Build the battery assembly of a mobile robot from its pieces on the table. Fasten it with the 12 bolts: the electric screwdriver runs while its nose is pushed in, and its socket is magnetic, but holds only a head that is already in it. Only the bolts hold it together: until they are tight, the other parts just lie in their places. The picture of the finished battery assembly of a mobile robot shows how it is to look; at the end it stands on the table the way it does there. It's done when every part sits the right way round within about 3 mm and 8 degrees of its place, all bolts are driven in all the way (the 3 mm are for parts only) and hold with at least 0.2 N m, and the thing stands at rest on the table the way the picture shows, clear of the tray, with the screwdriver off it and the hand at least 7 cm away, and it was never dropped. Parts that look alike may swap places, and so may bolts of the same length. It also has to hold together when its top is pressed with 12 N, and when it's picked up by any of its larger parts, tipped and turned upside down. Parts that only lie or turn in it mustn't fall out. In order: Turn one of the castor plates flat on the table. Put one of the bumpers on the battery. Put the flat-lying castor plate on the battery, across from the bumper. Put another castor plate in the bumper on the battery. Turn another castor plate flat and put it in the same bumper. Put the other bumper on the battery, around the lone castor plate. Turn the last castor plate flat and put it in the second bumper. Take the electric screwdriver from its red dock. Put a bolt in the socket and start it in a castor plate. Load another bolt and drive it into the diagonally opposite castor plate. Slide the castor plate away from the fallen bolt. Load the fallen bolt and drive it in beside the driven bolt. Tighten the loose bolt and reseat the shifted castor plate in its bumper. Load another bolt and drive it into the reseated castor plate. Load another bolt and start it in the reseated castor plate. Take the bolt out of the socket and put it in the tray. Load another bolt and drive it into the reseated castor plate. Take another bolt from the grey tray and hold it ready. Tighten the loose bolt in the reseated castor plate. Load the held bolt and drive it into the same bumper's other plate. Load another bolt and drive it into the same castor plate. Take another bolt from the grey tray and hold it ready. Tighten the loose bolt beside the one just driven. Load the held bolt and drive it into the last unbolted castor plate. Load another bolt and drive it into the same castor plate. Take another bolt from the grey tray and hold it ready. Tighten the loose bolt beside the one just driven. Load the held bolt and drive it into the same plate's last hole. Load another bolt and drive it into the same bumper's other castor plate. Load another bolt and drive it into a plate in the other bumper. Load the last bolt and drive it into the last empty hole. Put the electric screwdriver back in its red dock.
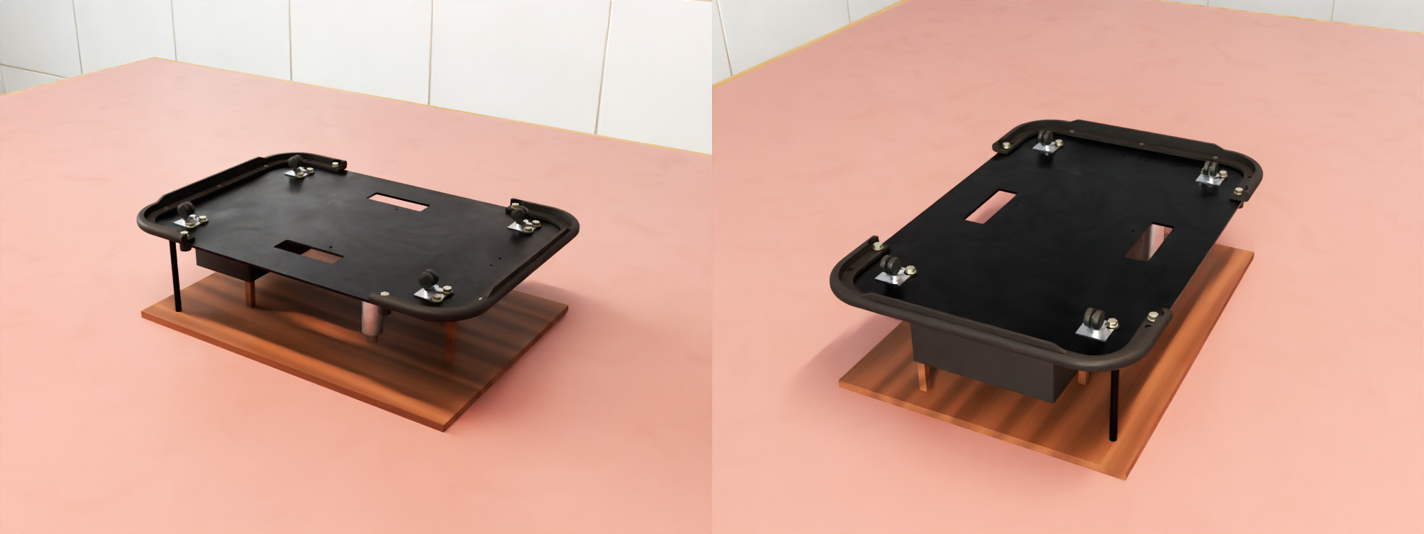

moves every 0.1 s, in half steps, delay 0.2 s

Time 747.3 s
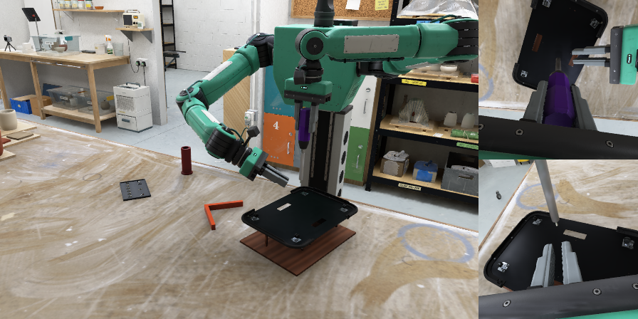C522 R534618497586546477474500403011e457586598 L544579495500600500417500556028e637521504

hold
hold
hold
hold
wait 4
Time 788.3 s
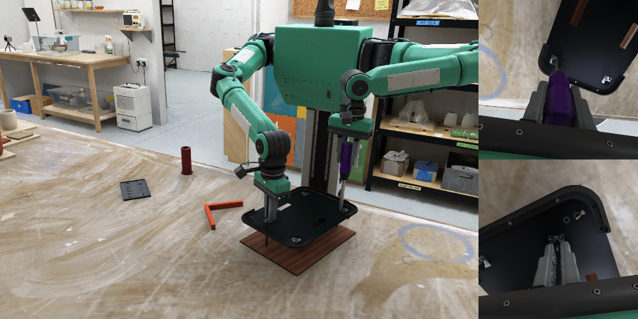C522 R523640486500600500450500587007e489561570 L576604501500600500417500556028e667535509

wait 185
R500496503500500500512
hold
hold
R499498504
hold
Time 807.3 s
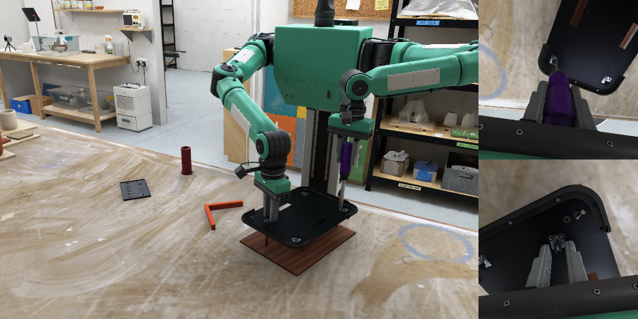C522 R523640486500600500450500587019e490561570 L576604501500600500417500556028e667535509

R499494504
R499490504 L498498503
R499482504 L498500503
R499478504500504497500 L499504502
R495476504501512496500 L499506502
R489476504502518494496 L500508500
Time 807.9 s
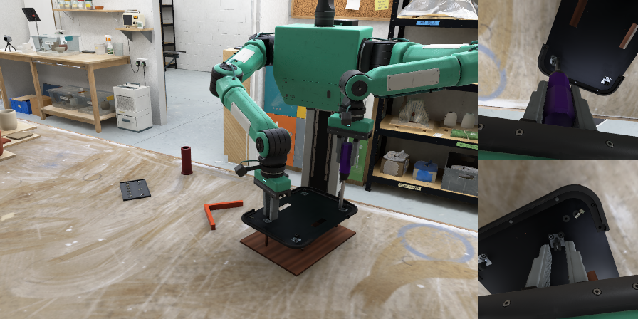C522 R523639486500600500450500587019e489560570 L575605501500600500417500556028e667535509

R486478505503526492500 L502508501
R484482508503534490496
R482488507502542487500 L501504506
R478494506504548485497e477504511 L498504506
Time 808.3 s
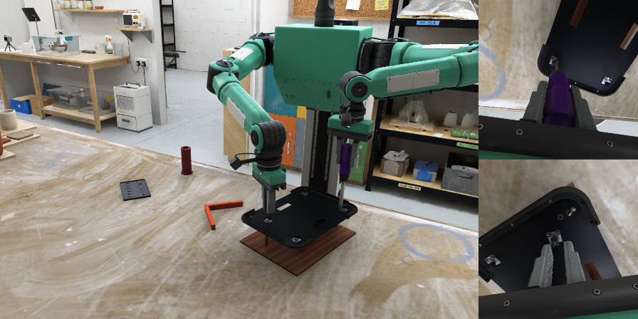C522 R521634486504600501463501593015e486558571 L575606501500600501417500556028e667535509

R476500505503550482500 L498504503
R476500505500548483500 L497504500
R481504506501542486500 L500506500
R485504504500534490500 L502506501
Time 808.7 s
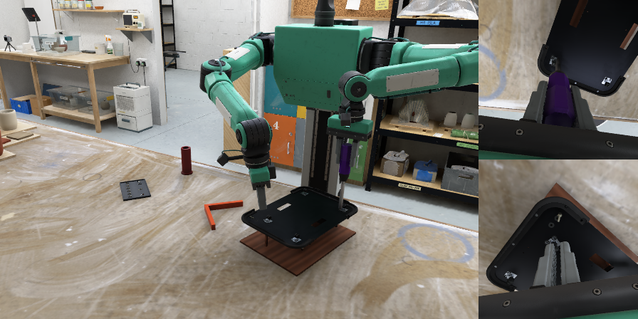C522 R517633487516599500496501600007e479558574 L575606502501600500417501556028e666535508

R489506502499524492500 L503506502
R490506503498516493500 L501504506
R495506504498510496500 L499504504
R496504502
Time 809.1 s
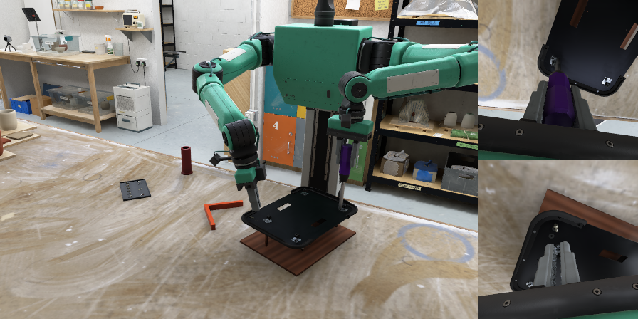C522 R513634487523597494523500597007e473560578 L575606501500600500417500556028e667535509

hold
hold
hold
L500504503
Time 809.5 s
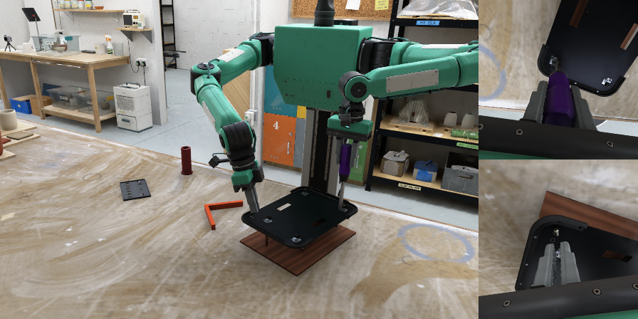C522 R512635487525597493527500596007e472561579 L575606501501600500417500556028e666535508

hold
hold
hold
hold
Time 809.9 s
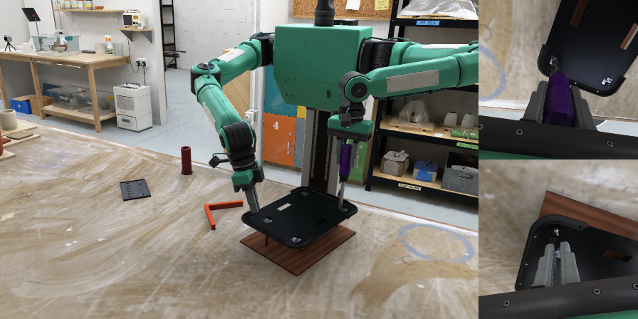C522 R512635487525597493527500596007e472561579 L575606501500600500417500556028e666535509

L500500503
L500498503
L500498503
hold
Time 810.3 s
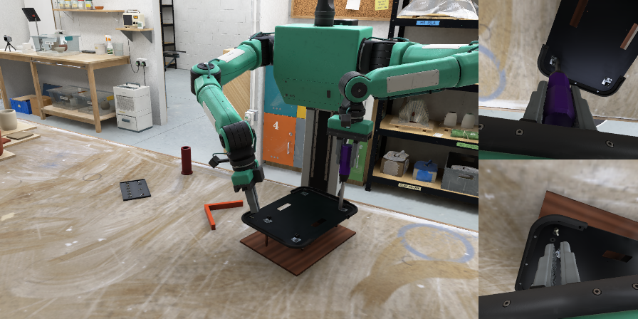C522 R512635487525597493527500596007e472561579 L575606501500600500417500556028e667535509

hold
hold
hold
hold
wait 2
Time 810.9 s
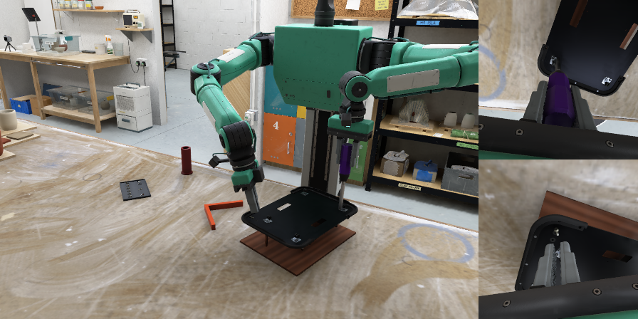C522 R512635487525597493527500596007e472561579 L575605501500600500417500556028e667535509

hold
hold
hold
hold
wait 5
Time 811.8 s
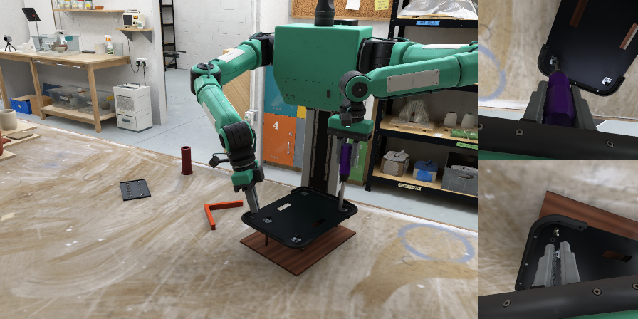C522 R512635487525597493527500596007e472561579 L575605501500600500417500556028e667535509

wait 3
L498498503
L498494503
L498490503
L499488504
L499484504
